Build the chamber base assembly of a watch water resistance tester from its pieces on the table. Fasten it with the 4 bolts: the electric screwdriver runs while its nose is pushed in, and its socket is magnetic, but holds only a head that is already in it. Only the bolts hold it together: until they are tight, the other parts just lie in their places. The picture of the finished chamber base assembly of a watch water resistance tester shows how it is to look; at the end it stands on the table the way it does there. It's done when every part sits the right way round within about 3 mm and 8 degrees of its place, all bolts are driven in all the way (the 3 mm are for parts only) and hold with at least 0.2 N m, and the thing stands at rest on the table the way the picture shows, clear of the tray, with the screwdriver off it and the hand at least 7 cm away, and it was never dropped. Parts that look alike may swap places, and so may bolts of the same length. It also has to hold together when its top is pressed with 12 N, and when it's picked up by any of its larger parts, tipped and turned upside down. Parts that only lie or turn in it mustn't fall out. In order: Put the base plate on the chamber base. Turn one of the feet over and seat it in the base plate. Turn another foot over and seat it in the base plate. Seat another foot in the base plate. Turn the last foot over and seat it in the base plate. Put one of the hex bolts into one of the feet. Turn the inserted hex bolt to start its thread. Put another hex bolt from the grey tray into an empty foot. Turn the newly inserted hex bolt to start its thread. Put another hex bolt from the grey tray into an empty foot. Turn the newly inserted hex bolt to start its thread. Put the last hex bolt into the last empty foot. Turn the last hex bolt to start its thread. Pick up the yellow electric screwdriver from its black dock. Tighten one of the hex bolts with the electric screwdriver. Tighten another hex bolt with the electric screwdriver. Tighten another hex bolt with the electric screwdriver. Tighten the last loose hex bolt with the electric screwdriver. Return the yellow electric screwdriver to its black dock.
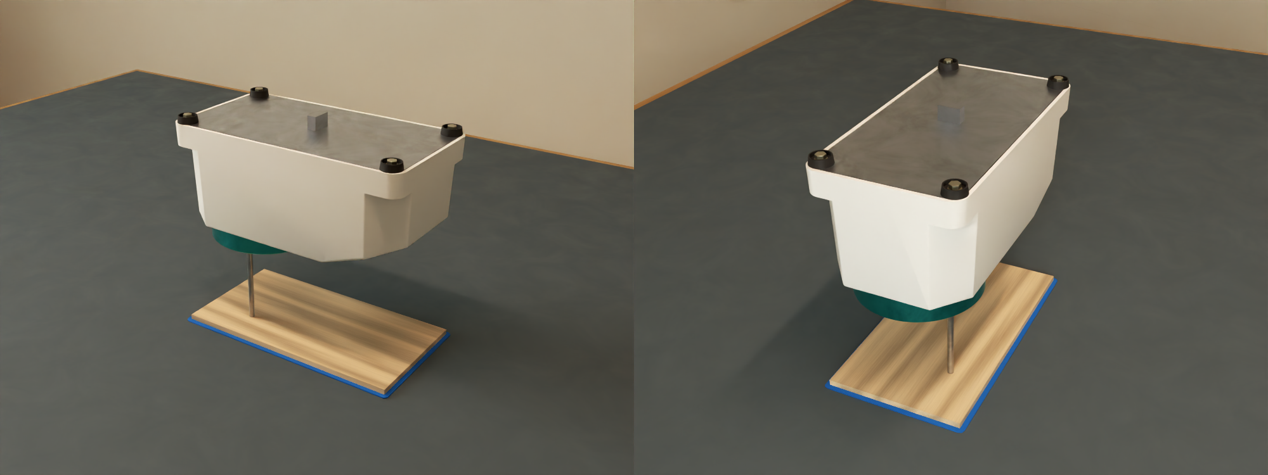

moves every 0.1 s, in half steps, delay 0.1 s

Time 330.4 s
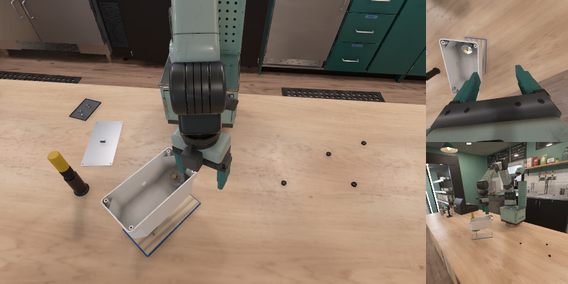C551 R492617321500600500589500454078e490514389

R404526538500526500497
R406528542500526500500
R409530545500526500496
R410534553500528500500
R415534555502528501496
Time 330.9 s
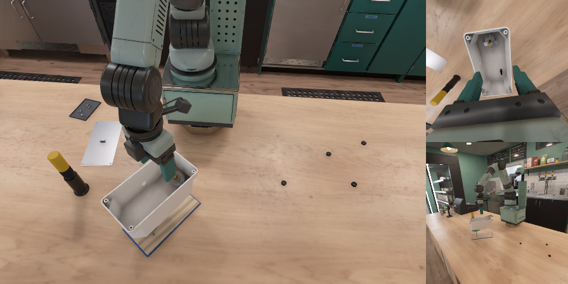C551 R468624330501600500577500436067e482513391

R414536562502526501500
R418534563499526502496
R423534566499528502500
R424534569500528500497
R427536572500526500500
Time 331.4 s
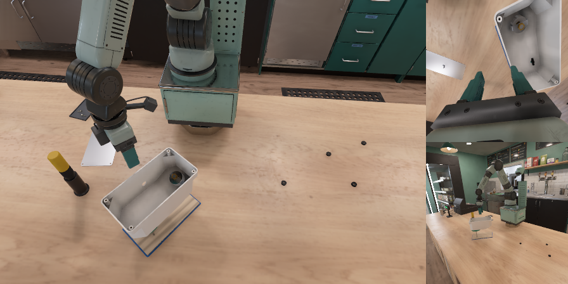C551 R446633345500600500558500419059e473513392

R431536573502524501497
R435538574502524501500
R436542575500526500497
R439540574500524500500
R440540577500524500497
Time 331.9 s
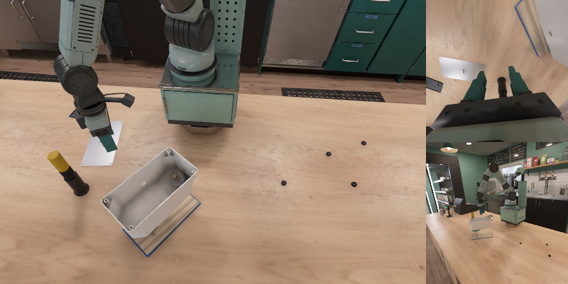C551 R426644367501600500535500406050e460516392

R442544578499522502500
R445552580502522501497
R451554578502520501500
R451556578500520500500
R456562576500518500500
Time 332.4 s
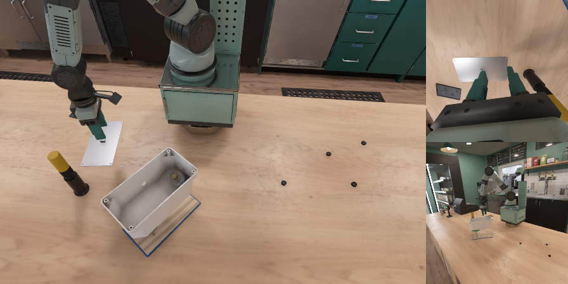C551 R410657388501600500515500401044e441523396

R462568570499516502496
R471572557499514502500
R482568540500510500500
R490556524500508500500
R494540512
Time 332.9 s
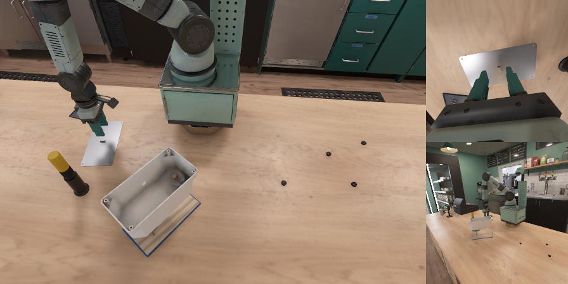C551 R401675404501600500501500400040e418537407

R498522504
hold
hold
hold
hold
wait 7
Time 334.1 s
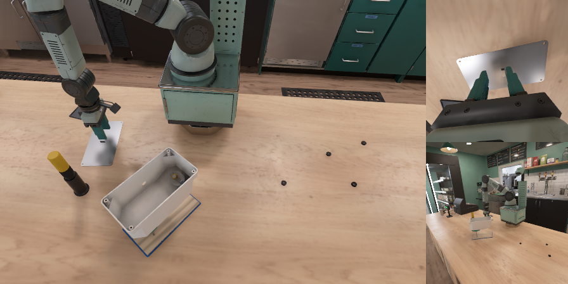C551 R401681406500600500499500400040e414541409

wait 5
R500500500500502500496
R496502498500500500500
R496504495500498500492
R495504493
R493506492500498500497
R493506492
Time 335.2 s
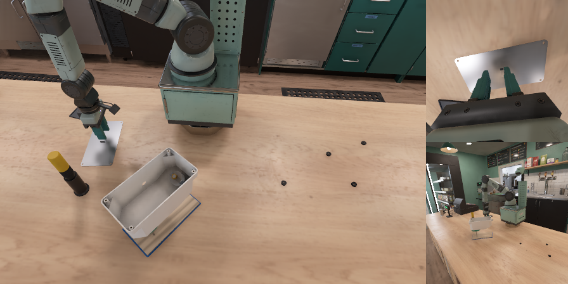C551 R400681405500600499500499400032e414542408

R493506492502498501496
R494506495
R496506495500498500500
R496506495
R496508494500498500497
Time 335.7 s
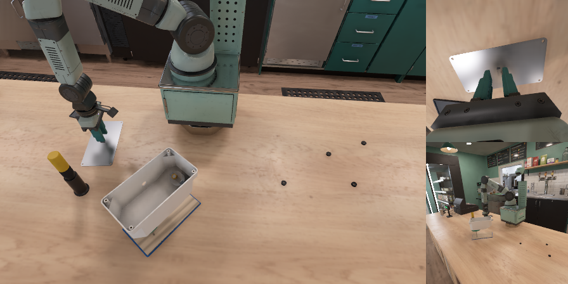C551 R398683403500600500501500400025e413544405

R498510495
R499510497
R498510499
R498510499
R498512499
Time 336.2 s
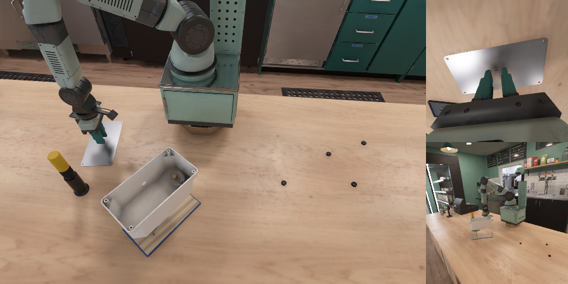C551 R398685402500600500502500400022e412546404

R500510500
R500508500
R500506500
hold
R500504500
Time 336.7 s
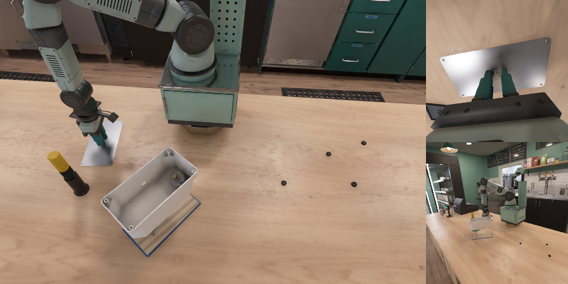C551 R398688402500600500502500400022e411549404

R500504500
R500504500
R500504500
R500504500
R500500500
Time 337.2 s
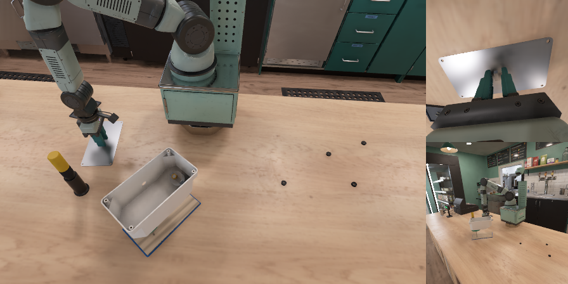C551 R398689402500600500502500400022e410549405

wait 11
R500500500500500500478
hold
hold
hold
hold
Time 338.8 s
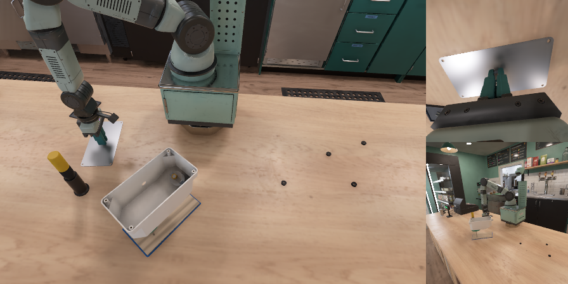C551 R398689402500600500502500400008e410549405

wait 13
R500492500
R503476499
R503454499500502500500
R500428500500504500500
R501412498500506500500
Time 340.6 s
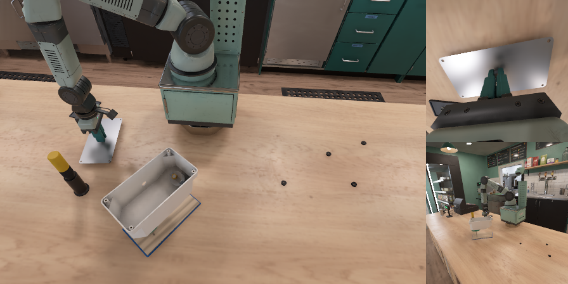C551 R398682402500600500501500400008e413545404

R501406494500508500500
R502402492500510500500
R501402489500510500500
R502402488500512500500
R504404484500514500500
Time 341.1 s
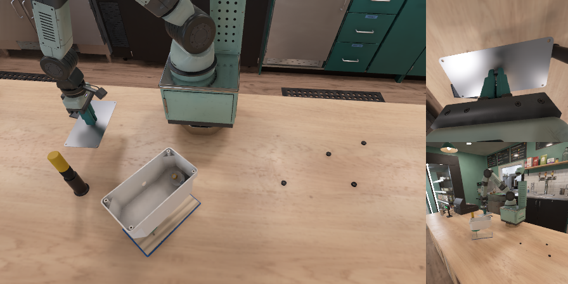C551 R398657400500600500493500400008e432526402

R504404479500514500500
R504404475500514500500
R504404471500514500500
R505406464500514500500
R509408455500514500500
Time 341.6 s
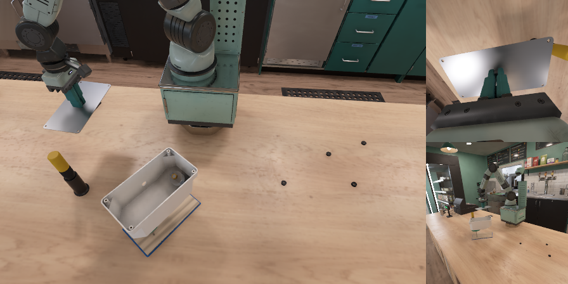C551 R400634395500600500481500402008e452514404

R512416450500514500500
R516420443500516500500
R520428440500516500500
R526438432500516500500
R532448424498516499500
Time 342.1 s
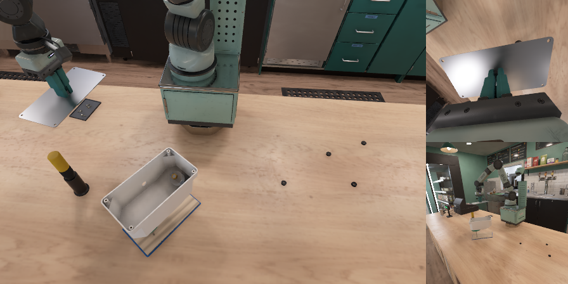C551 R404612381500600501467501406008e466508408

R539460424498516499500
R547470423500516500500
R555482420500514500500
R557494424500514500500
R561502426498516499500
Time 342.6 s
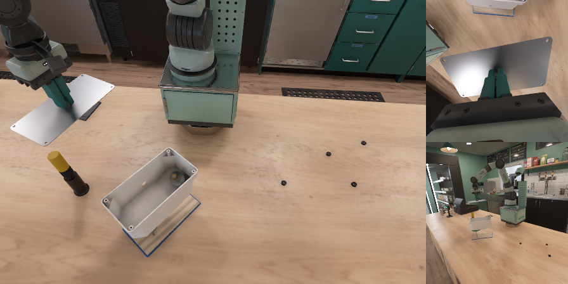C551 R417602358500600500452501412007e472508406

R566512428498514499500
R570520435499514502500
R574526439500514500500
R576530449500512500500
R579536455500512500500
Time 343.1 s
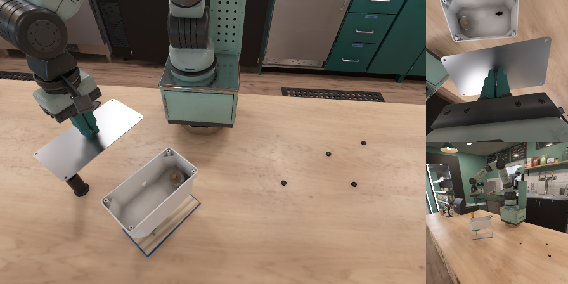C551 R433606342500600500441500419008e477510399

R580540463498510499500
R579544469498510499500
R579548473500510500500
R567546483500508500500
R554542492500504500500
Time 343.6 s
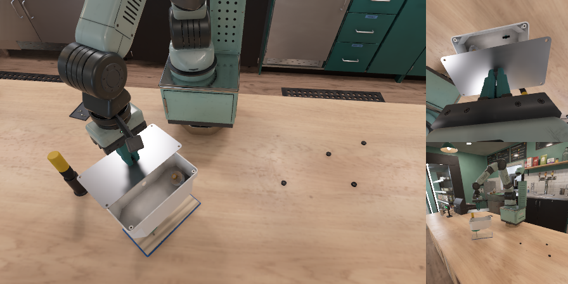C551 R456619332500600500432500426008e484512392

R533534497500502500500
R516522499500502500500
R504510500
hold
hold
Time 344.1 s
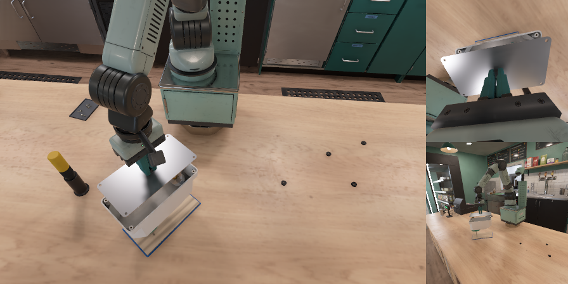C551 R462626331500600500431500428008e488515388

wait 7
R501500498
R499510493502498501500
R497524487503498504500
R497536489504498505500
R496544491503498504500
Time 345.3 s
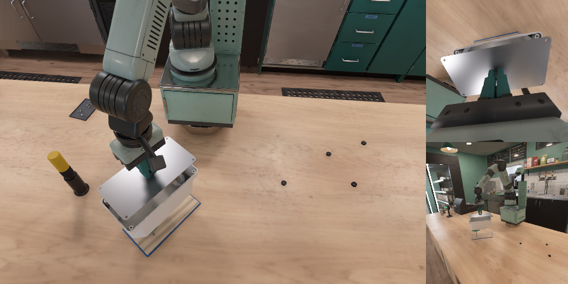C551 R462628330499600501431500427008e488516385

R496540495501498503500
R498528499
R500512500
hold
hold
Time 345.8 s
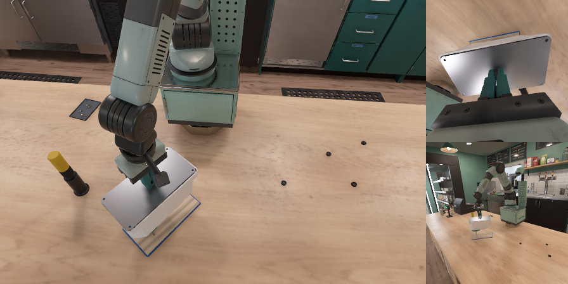C551 R461638329496600503432499426008e488521379

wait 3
R500500500
R501502498
R501504498
R500498500
hold
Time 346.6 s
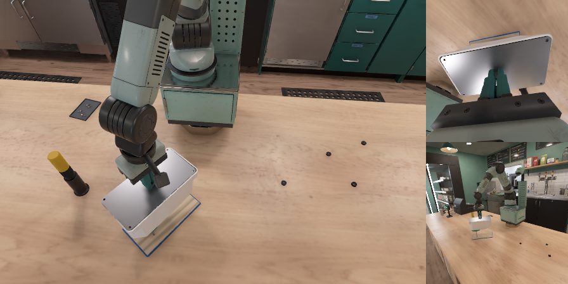C551 R461639329497600502432500426008e488521378

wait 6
R501498498
R501500498
hold
R500502500
hold
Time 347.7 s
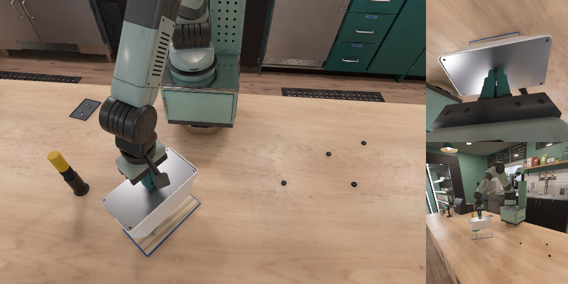C551 R462639328497600502432499426008e488521378

R501504503
hold
R501504503
R501504503
R500506504
R498506504
hold
R498508504
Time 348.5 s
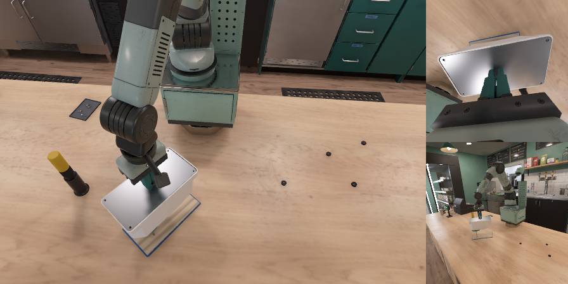C551 R462639329497600502432499426008e488521378

R497508501
R497510501
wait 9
R499512502
R500514500
R502516501
hold
R501516503
R500516504
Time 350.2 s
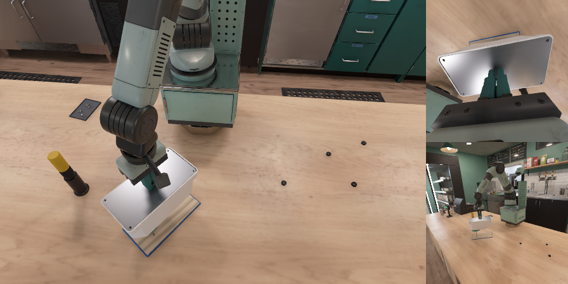C551 R462639329496600502432499426008e488521378

R498516504
hold
R496518503
hold
R496518500
hold
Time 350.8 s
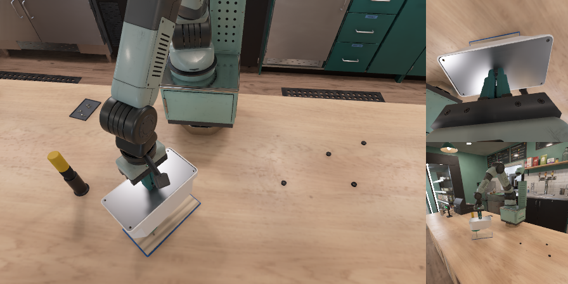C551 R462639329497600502432499426008e488521378

R496518498
hold
R499516497
R501514498
R503512499
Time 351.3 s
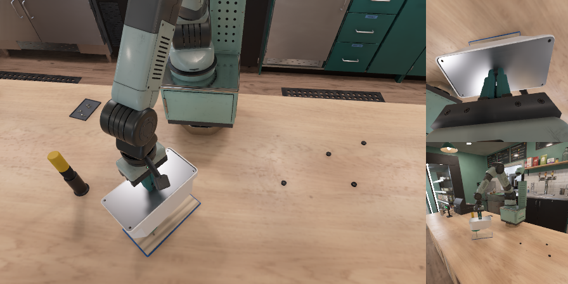C551 R461640328497600502432499426008e488522377

hold
R504512502
R503512504
R502512505
R501514507
R499514506
hold
R498514504
hold
R501514503
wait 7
R501518503502500501518
hold
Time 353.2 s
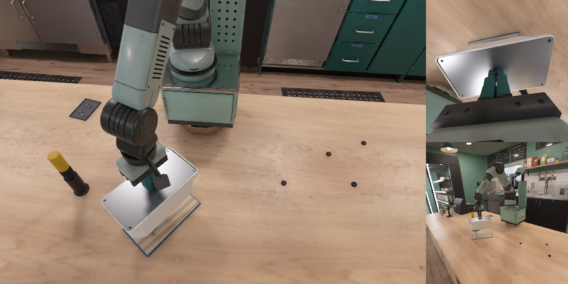C551 R461640328497600502432499426008e488522377

hold
R503516504503500499500
hold
hold
hold
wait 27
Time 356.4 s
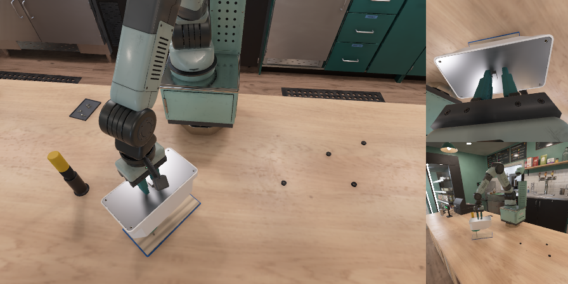C551 R461641328497600502432499427024e488522377

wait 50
R504504506
R504486506502500501505
R515462501502494501500
R532444494500486500500
R559452490500478500500
R586474490500470500500
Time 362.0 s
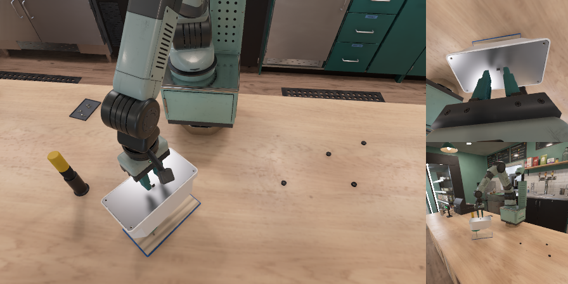C551 R465634328497600502436500423029e490519382

R600494493500464500500
R599508499500462500500
R593514503500462500505
R585518506501462498503
R581520508499462497500
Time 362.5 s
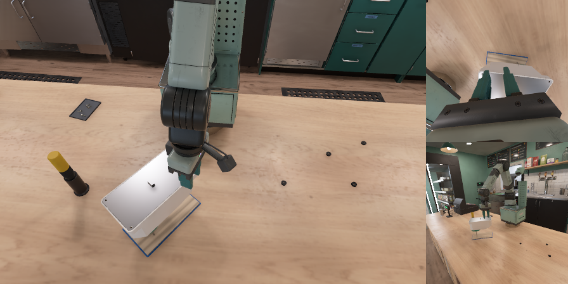C551 R489632327496600501463500407033e498517386

R579522509499462497500
R575522512500462500500
R570522513500464500503
R567524514501464498500
R570526518501462498505
